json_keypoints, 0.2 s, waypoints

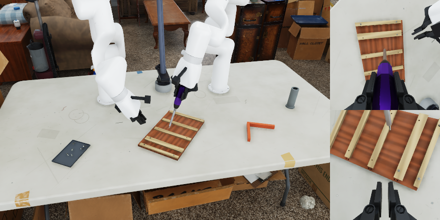R 430 -182 108, 1 52 -86, 95 -27 -16, 10. L 471 -10 247, 1 -28 -96, -69 -70 20, 27. Camera 1471 -266 861, -81 15 -56, 18 98 0
{"right": {"points": [429.6, -244.5, 210.7, 416.0, -178.3, 110.4, 444.5, -186.5, 105.6]}, "left": {"points": [470.0, 23.2, 362.7, 454.6, -26.4, 252.1, 487.0, 6.5, 242.8]}}

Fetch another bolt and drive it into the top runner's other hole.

{"right": {"points": [433.5, -287.1, 213.8, 420.9, -227.9, 109.1, 446.4, -242.2, 102.3]}, "left": {"points": [491.2, 11.5, 363.6, 486.6, -23.2, 248.3, 498.3, -5.5, 244.5]}}
